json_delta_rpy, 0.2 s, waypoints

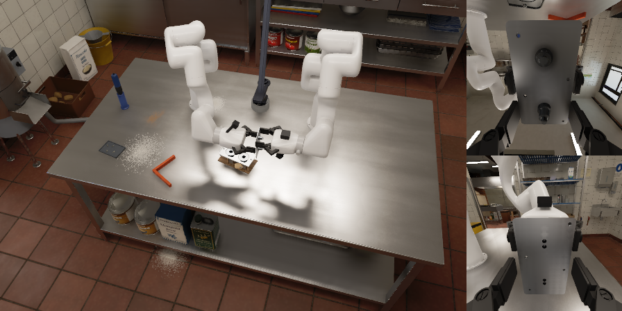R 447 80 960, -1 100 -1, 100 1 -4, 80. L 449 112 998, 0 -100 0, 100 0 -3, 71. Camera 1519 353 2156, -62 -22 -76, -28 96 -4

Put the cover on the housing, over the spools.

{"right": {"position": {"x": 0.0, "y": 0.0, "z": 0.1}, "grip": 0.57}, "left": {"position": {"x": 0.0, "y": 0.0, "z": 0.4}, "grip": 0.56}}
